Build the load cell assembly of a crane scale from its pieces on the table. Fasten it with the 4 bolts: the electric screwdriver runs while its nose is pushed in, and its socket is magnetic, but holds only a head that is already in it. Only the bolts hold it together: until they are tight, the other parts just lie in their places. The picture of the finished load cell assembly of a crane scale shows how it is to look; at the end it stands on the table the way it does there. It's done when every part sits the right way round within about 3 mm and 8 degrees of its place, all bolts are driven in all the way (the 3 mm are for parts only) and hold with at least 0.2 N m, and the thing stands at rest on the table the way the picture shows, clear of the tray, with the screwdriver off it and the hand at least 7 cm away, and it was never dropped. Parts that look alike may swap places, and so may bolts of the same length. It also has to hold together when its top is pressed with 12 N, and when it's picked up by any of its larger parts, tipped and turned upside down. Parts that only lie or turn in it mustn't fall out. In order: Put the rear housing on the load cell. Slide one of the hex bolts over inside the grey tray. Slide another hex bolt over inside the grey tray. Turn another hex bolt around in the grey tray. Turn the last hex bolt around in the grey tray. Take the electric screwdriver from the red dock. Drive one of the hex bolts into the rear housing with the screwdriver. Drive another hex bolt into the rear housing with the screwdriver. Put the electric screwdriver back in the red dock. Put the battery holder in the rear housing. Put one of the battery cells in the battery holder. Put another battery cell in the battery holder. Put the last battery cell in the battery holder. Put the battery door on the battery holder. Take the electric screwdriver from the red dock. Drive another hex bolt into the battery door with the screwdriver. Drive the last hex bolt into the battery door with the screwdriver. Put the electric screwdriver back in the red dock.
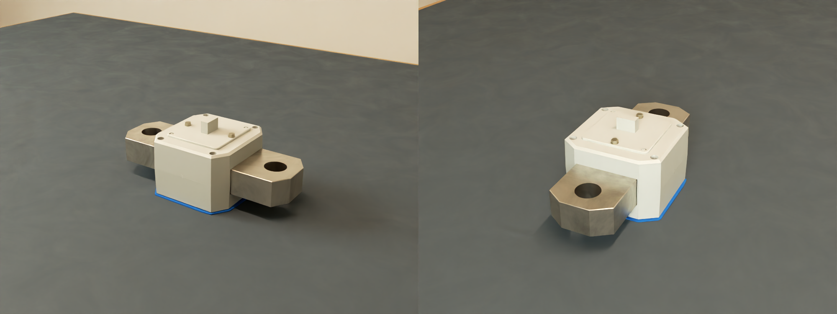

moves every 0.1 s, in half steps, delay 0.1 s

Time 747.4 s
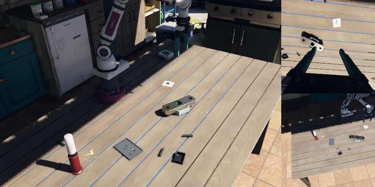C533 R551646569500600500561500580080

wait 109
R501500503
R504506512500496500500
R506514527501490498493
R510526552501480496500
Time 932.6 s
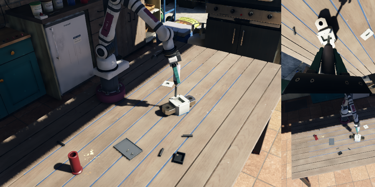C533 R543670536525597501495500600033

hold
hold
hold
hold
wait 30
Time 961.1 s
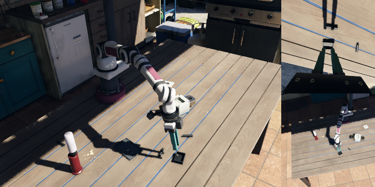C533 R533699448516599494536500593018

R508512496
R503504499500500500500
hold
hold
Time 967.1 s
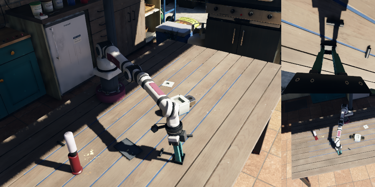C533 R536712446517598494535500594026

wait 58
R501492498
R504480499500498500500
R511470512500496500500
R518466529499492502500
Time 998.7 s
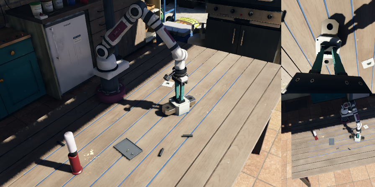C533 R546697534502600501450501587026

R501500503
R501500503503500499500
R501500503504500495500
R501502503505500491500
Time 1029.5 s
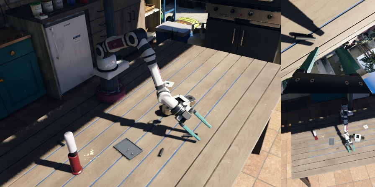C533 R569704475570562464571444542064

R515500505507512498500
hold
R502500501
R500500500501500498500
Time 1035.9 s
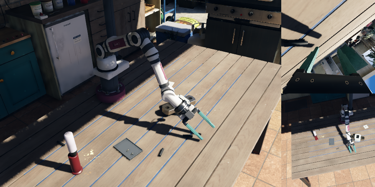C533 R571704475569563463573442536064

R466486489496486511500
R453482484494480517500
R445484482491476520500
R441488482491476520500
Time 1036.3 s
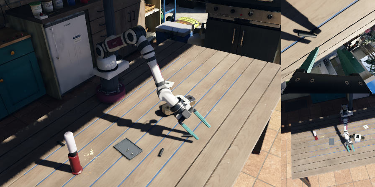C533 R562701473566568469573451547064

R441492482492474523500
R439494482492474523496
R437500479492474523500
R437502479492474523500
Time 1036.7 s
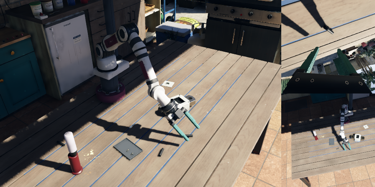C533 R549699469560576476569466564063

R435506479491476522500
R435512479491476522500
R438516477492474523500
R438516477492474525500
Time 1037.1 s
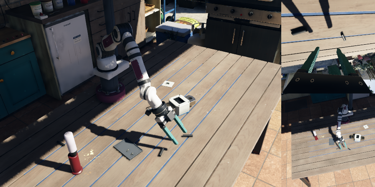C533 R536701464551584481559481578060

R438516477491476522500
R442520479491476522500
R449522481493478521500
R456520486495484515500
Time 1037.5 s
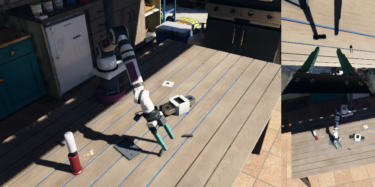C533 R523705459540590484545495589060

R468514487494490511500
R481510494497492508500
hold
R498502499
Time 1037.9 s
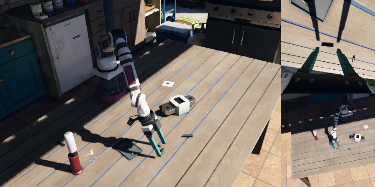C533 R517707457535592485538500593060

hold
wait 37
R500502500500500500497
R498510499500500500507
R497516497500502500505
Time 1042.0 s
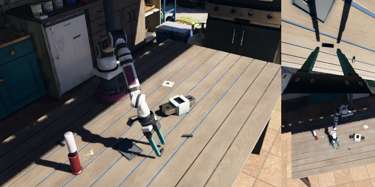C533 R517708457535593485538500593060

R497514497
R498510499
hold
R500502500
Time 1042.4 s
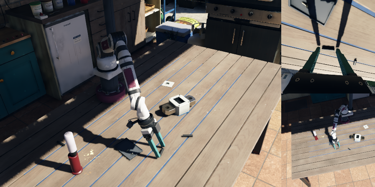C533 R516711456535593485539500592055

hold
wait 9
R500500500500500500493
hold
hold
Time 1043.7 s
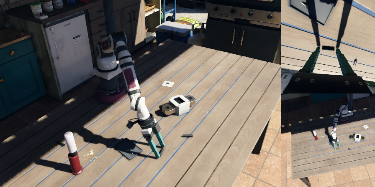C533 R516711456535593485539500592048

R500500500500500500493
hold
R500500500500500500493
hold
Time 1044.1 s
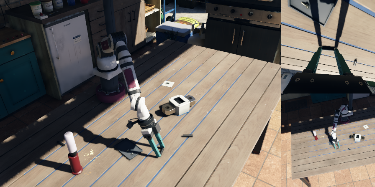C533 R516711456535593485539500592044

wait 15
R501492503
R504478508499498502500
R510466522499492504500
R520462549497484508500
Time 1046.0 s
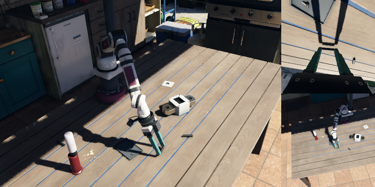C533 R517706458534593485536502593044

R529460571496476511500
R537460586496472511500
R539464591498470514500
R538468595498470514500
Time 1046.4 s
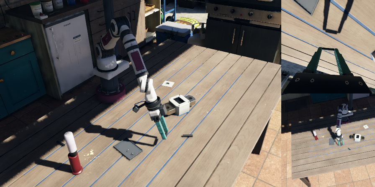C533 R525698476528595487518508598044

R534472595498468514500
R531476597498468514500
R534478595498470514500
R534482595498470514500
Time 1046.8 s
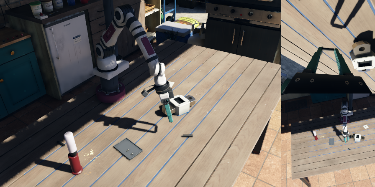C533 R532692496521597489494513599044

R536486594498468514500
R541488592498468514500
R543492592498468514500
R543494594496468513500
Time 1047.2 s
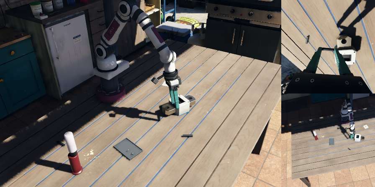C533 R540690516513599489470515594044

R536498588496470511500
R530506575499476510500
R522514556500482506500
R513518532501490503500
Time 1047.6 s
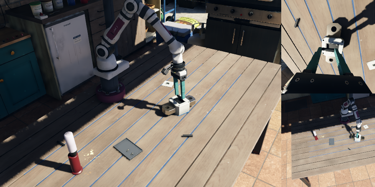C533 R546691532507599488452514587044

R504518512
hold
R500502500500500500500
hold
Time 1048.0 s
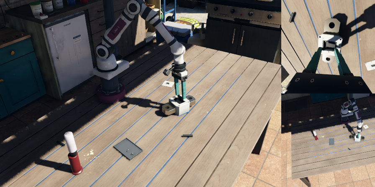C533 R547693534507599489451514586044

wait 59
R502502501
R501506503
R501510504
R501512504
R501510503
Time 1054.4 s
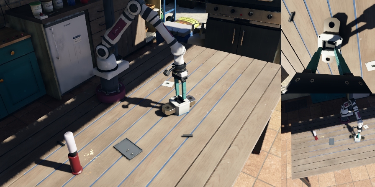C533 R547694535507599488451514586044

R502508501
R500506500
R499502504
R498502506499502502500
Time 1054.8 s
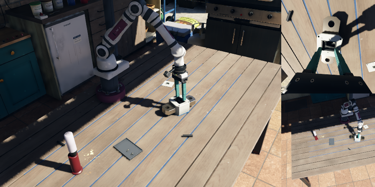C533 R547696535507599489451513586044

R499502504505500504500
R497502501511500506500
R497504501511500506500
R497506501511500506500
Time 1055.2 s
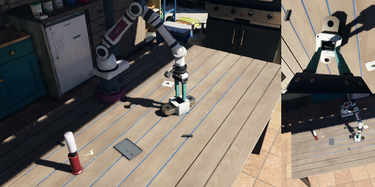C533 R547696535504600493451508587044

R499506502511500506500
R501504503509500505500
R499504502
R499504502
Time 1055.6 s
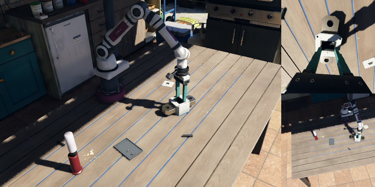C533 R548697535501600499450501587044

R499504502
R499504502
R502504501
hold
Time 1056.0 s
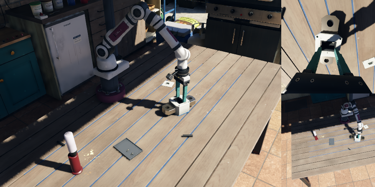C533 R548698535501600499450501587044

hold
R500502500
hold
hold
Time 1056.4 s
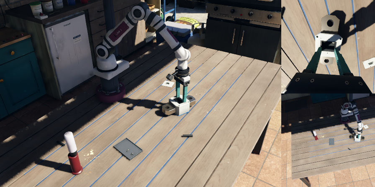C533 R548698535501600499450501587044

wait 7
R500500500
hold
R498502499
hold
hold
hold
hold
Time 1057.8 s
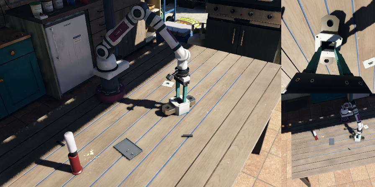C533 R548698535501600499450501587044

hold
hold
hold
hold
hold
hold
R499500497
hold
R500502500
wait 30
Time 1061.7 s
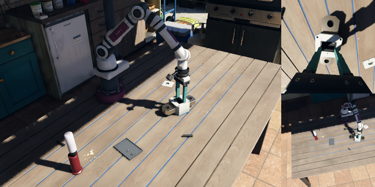C533 R548698535500600499450501587044

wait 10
R499502502500502500514
R499502502500502500508
R499502502500500500500
hold
hold
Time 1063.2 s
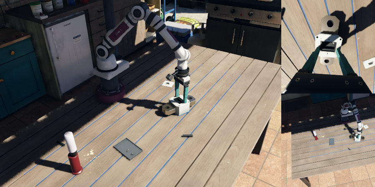C533 R547698535500600499450501587057

hold
hold
hold
hold
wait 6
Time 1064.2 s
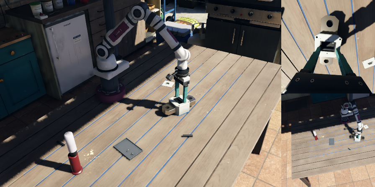C533 R547698535500600500450500587052

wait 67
R501500498
R502488501
R500474500500504500500
R480472496501522503500
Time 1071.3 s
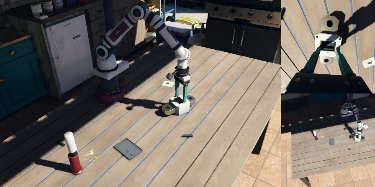C533 R547695535500600500452501587052

R458476488501544504500
R445484482501556504500
R442492477501562504500
R444494477502562507500
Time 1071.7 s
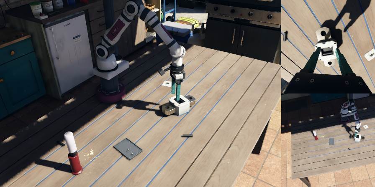C533 R537692531498600501488499599052

R446492478502562507500
R446494480500562506500
R443496481500562506500
R443494481502564507500
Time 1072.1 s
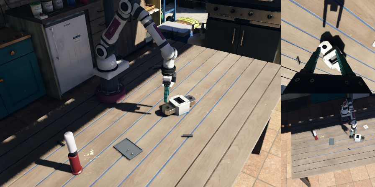C533 R525690527496600503534498594052

R443494481501564509500
R444494479499562508500
R444496479499562508500
R444498479499562508500
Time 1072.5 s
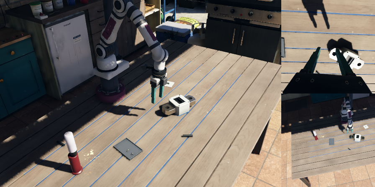C533 R513689522493600507573500568052

R444498477499562508508
R447498476499562508500
R449500477501562509500
R446500478501562509500
